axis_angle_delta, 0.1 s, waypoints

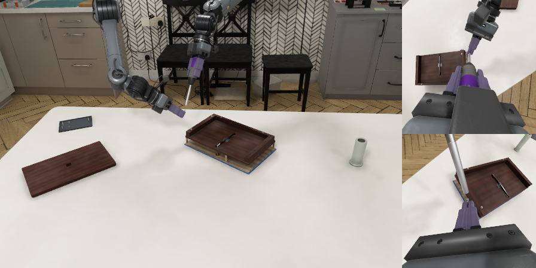R 227 -27 117, 6 75 -65, 91 23 35, 2. L 153 47 251, 45 -37 -81, -87 -41 -29, 35. Base. Camera 1465 -169 812, -83 15 -54, 20 98 -5

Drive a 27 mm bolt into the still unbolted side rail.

right position: 0.0 0.0 0.0; rotation: -0.29 -0.95 0.12 0.1; gripper: 0.0
left position: 0.1 -0.2 -0.3; rotation: -0.62 -0.53 -0.58 0.8; gripper: 2.5
base: 0.0 0.0 0.0
